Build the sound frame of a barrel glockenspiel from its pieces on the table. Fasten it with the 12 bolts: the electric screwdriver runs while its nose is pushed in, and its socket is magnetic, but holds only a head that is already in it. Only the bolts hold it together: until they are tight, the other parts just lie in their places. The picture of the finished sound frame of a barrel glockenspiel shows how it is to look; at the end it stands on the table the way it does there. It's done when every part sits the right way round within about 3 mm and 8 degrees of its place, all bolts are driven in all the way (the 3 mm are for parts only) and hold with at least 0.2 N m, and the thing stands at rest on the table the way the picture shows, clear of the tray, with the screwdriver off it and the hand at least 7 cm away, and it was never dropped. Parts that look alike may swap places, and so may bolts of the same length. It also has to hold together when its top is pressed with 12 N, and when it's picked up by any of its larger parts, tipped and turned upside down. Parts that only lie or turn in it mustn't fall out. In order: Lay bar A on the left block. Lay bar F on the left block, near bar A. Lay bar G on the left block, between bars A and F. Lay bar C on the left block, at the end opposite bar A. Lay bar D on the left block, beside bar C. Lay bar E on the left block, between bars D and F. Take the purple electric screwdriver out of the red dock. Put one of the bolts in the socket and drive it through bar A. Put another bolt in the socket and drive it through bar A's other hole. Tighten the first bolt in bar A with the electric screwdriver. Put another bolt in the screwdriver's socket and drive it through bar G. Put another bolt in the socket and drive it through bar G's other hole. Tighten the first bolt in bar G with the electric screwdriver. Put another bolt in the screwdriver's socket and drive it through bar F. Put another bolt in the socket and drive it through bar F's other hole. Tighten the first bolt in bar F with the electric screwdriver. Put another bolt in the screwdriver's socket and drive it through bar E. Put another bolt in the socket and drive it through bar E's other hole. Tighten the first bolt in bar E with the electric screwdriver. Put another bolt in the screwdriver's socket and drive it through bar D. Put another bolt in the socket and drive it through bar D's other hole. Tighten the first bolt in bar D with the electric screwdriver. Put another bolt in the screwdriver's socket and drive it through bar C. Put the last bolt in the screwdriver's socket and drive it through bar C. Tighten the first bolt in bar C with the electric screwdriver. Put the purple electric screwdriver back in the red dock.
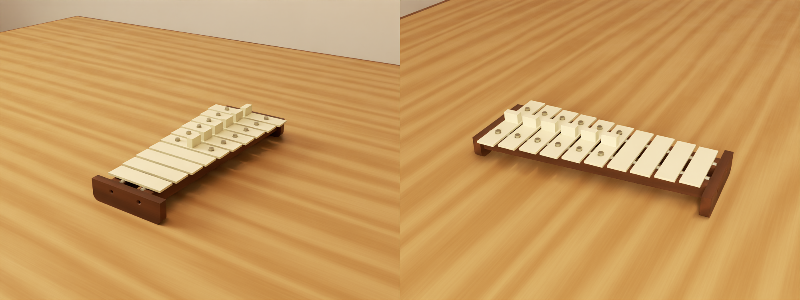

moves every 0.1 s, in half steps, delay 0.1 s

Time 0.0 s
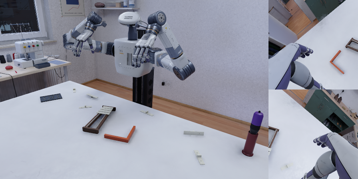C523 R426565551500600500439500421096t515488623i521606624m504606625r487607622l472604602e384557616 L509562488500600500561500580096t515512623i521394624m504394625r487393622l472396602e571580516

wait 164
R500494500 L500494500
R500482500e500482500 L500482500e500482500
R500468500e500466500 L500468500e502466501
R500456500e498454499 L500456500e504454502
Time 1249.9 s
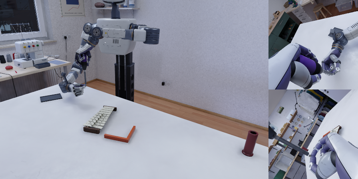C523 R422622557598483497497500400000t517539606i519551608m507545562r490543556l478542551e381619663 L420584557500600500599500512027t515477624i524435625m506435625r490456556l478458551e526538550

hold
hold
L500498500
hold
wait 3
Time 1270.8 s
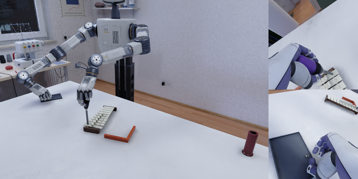C523 R343654575511595530593500463004t517533607i518561608m506544574r490540566l479539560e354583629 L436616483502600501537498593027t515477624i525435625m506435625r490456556l478458551e513552550

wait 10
L502498501
L503498499
L506500496
L506500496
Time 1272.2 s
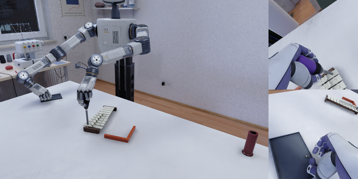C523 R343654575511595530593500463004t517533607i518561608m506544574r490540566l479539560e354583629 L437616482502600501537498593027t515477624i525435625m506435625r490456556l478458551e513552550

L507500494
hold
L503500499
L497500503
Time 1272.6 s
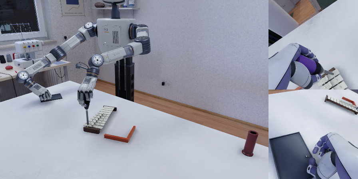C523 R343654575511595530593500463004t517533607i518561608m506544574r490540566l479539560e354583629 L437616482502600501537498593027t516478624i525436625m506436625r490456556l478458551e514552550

L496500505
L496500505
Li497516494
hold
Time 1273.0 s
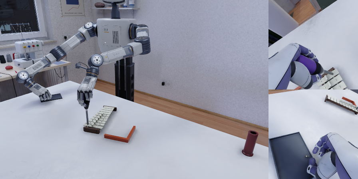C523 R343654575511595530593500463004t517533607i518561608m506544574r490540566l479539560e354583629 L437616482502600501537499593027t515477624i525435625m506436625r490456556l478458551e513552550

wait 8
L500502500
L500504500
L500506500
L500508500
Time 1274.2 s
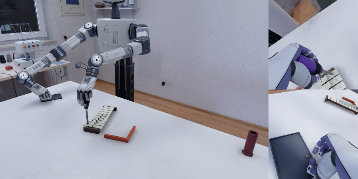C523 R343654575511595530593500463004t517533607i518561608m506544574r490540566l479539560e354583629 L436616482502600501537499593027t515478624i525436625m506436625r490456556l478458551e513552550

L500508500
L500508500
L500508500
hold
L500508500
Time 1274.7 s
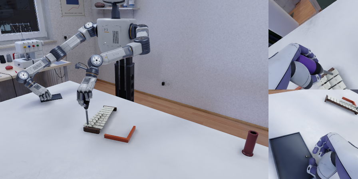C523 R343654575511595530593500463004t517533607i518561608m506544574r490540566l479539560e354583629 L436616482502600500537499593027t515478624i524436625m506436625r490456556l478458551e513553550

hold
hold
L502508501
hold
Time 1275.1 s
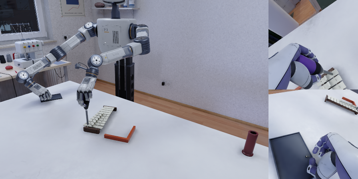C523 R343654575511595530593500463004t517533607i518561608m506544574r490540566l479539560e354583629 L436616483502600500537499593027t515478624i524436625m506436625r490456556l478458551e513553550

hold
hold
L501510498
hold
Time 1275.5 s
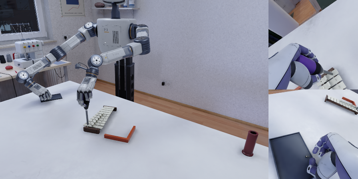C523 R343654575511595530593500463004t517533607i518561608m506544574r490540566l479539560e354583629 L436616482502600500537499593027t515478624i524436625m506436625r490456556l478458551e513553550

hold
L500508500
hold
hold
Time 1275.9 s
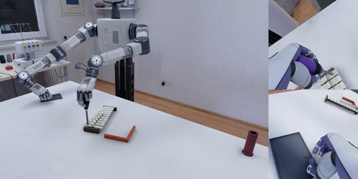C523 R343654575511595530593500463004t517533607i518561608m506544574r490540566l479539560e354583629 L436617482502600501537499593027t515478624i524436625m506436625r490456556l478458551e513553550

L500508500
L500506500
L500504500
L502502501
